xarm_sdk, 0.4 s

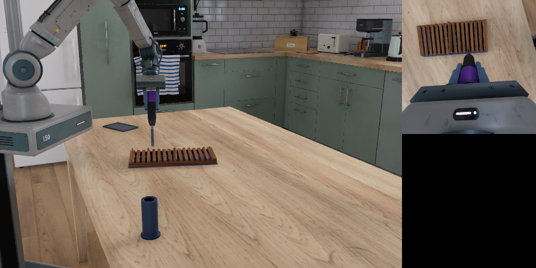R 359 331 178, 15 -37 -92, -92 -40 1, 31. Base. Camera 990 -1156 513, -27 93 -27, 96 28 0
arm.set_servo_cartesian([358.7, 331.3, 177.5, 179.5, -23.6, -66.2])
arm.set_gripper_position(243)
base.move(0.0, 0.0, 0.0)

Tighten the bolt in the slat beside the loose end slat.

arm.set_servo_cartesian([339.4, 331.5, 175.9, 179.5, -23.7, -66.1])
arm.set_gripper_position(167)
